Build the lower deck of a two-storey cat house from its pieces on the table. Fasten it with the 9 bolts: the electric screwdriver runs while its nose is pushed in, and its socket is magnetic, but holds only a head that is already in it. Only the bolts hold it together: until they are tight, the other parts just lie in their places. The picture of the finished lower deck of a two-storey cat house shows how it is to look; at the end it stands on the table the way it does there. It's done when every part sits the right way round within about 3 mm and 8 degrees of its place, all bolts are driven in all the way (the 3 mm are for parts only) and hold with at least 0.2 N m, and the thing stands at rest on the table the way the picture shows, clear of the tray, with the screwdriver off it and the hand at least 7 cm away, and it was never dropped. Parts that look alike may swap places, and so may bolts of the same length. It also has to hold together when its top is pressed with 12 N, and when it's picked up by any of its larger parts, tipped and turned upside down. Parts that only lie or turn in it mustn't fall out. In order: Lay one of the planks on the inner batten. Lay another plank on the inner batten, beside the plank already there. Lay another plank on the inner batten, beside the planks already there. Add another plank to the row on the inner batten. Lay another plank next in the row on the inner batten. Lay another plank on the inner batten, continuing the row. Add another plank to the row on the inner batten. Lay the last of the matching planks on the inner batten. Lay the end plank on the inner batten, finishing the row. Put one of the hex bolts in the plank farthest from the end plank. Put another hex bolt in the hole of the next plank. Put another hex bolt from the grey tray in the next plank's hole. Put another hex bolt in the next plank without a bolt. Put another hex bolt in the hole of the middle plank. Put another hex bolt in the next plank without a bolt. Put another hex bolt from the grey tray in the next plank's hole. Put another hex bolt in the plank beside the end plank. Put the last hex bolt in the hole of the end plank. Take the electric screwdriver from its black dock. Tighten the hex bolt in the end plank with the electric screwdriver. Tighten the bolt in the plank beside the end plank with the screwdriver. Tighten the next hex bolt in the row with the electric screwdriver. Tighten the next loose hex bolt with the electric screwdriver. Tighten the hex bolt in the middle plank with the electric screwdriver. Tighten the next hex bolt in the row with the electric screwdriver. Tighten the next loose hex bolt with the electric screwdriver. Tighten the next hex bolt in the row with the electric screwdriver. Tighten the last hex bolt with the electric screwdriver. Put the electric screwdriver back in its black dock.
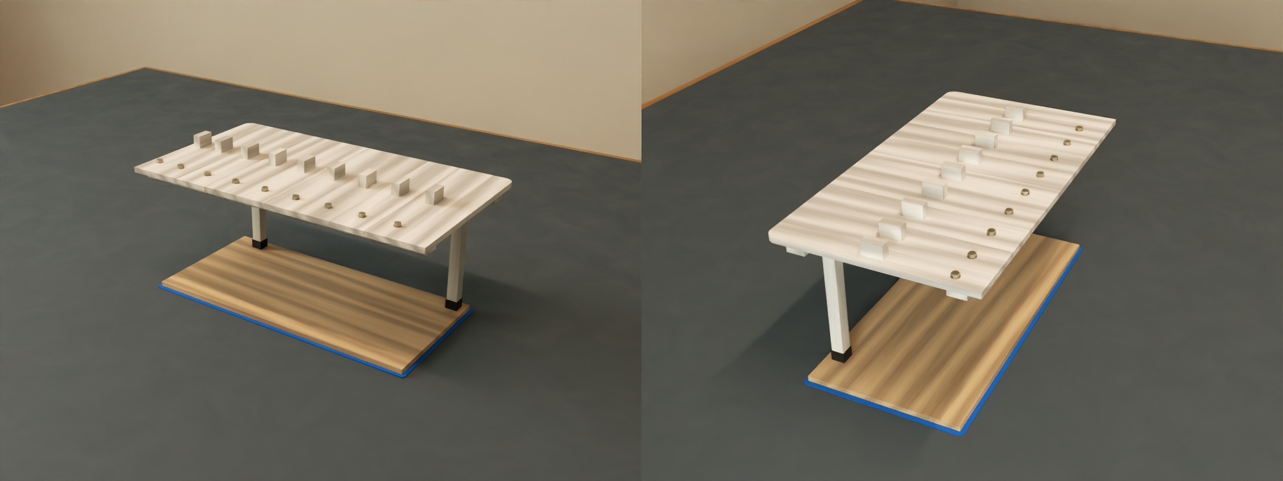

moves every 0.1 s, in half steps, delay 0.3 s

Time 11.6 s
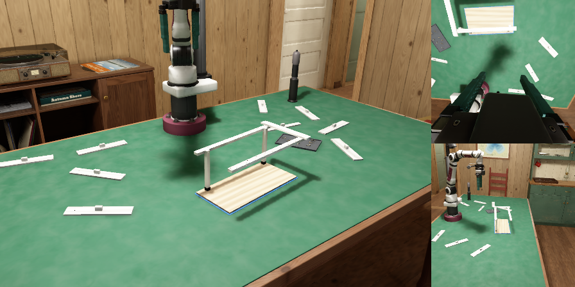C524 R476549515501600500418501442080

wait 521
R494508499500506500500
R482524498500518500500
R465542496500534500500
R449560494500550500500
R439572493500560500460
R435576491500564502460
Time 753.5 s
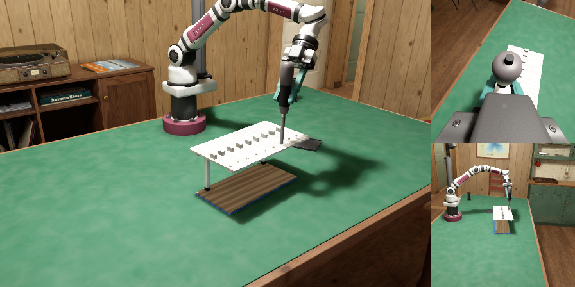C524 R543577488463576446418500557030

hold
hold
hold
hold
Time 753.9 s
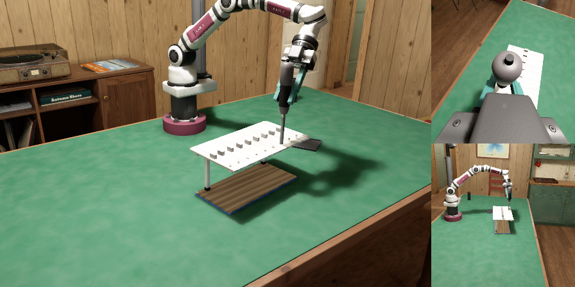C524 R543577488463576446418500557030

hold
hold
hold
hold
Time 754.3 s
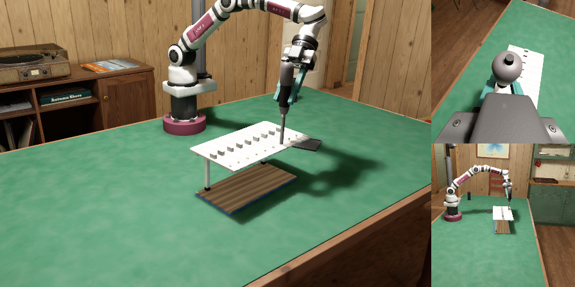C524 R543577488464576446417500556030

hold
hold
hold
hold
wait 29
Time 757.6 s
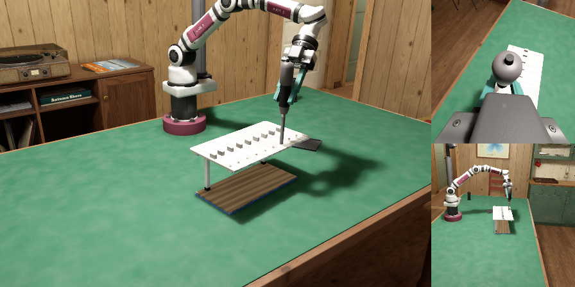C524 R543577488463576446418500557030

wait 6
R498504498
R498496498
R500488498
R500484500
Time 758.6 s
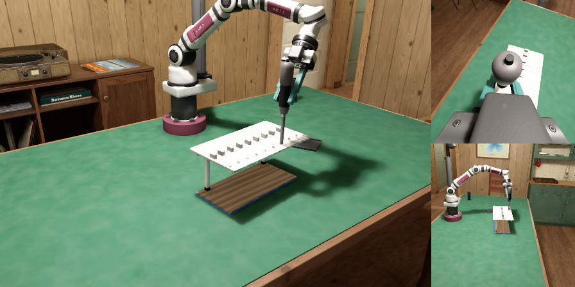C524 R543577488463576446418500557030

R500480500
R504482504
R511486509
R516492514
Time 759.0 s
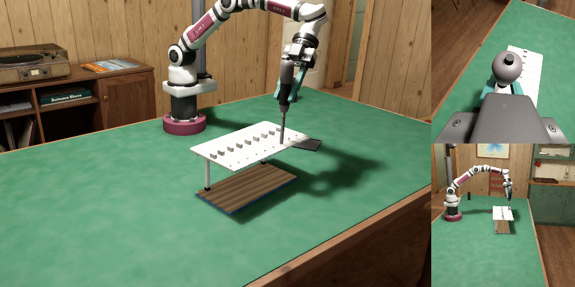C524 R543576488463576447418500557030

R520496518
R520498520
R518500518
R516502514
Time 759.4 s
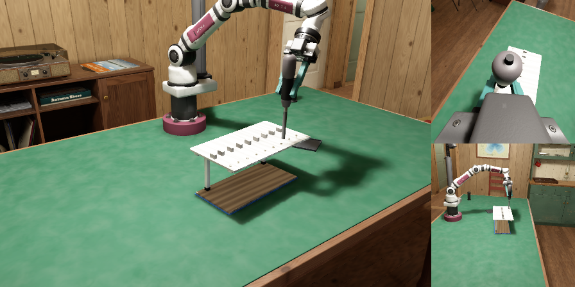C524 R545573490463576446418500557030

R511504509
R504504504
R500504502
hold
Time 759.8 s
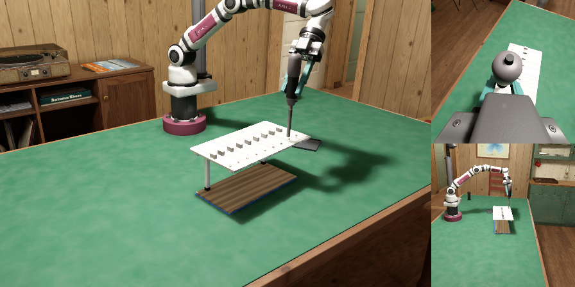C524 R549573493463576446418500557030

R500502500
R500504500
R500504500
R500504500
